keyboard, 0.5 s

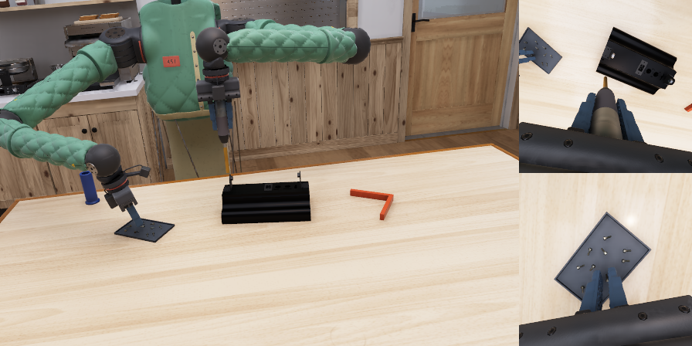R -397 594 1097, 23 97 12, 46 0 -89, 10. L -127 340 1140, 0 100 0, 99 0 11, 31. Base. Camera 635, -3 39 92, 100 8 0

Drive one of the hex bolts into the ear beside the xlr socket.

R> a1 f8 z2 L> x10
